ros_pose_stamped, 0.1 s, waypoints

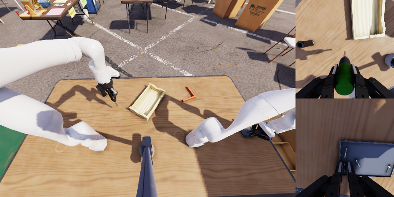R 87 -782 792, 1 0 -100, 98 21 1, 12. L 301 213 1027, 1 1 -100, -65 -76 -1, 32. Camera -90 -2 1573, 54 -2 -84, -3 -100 0
right_pose: {position: {x: 0.0869, y: -0.7821, z: 0.7924}, orientation: {x: 0.629, y: 0.778, z: 0.002, w: 0.002}}
right_gripper: {position: 0.0115}
left_pose: {position: {x: 0.3012, y: 0.2126, z: 1.0274}, orientation: {x: -0.939, y: 0.344, z: -0.002, w: 0.004}}
left_gripper: {position: 0.0324}

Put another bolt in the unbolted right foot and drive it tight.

right_pose: {position: {x: 0.0928, y: -0.7823, z: 0.7914}, orientation: {x: 0.656, y: 0.755, z: 0.002, w: 0.002}}
left_pose: {position: {x: 0.3015, y: 0.2119, z: 1.0283}, orientation: {x: -0.937, y: 0.350, z: -0.001, w: 0.001}}
left_gripper: {position: 0.0000}
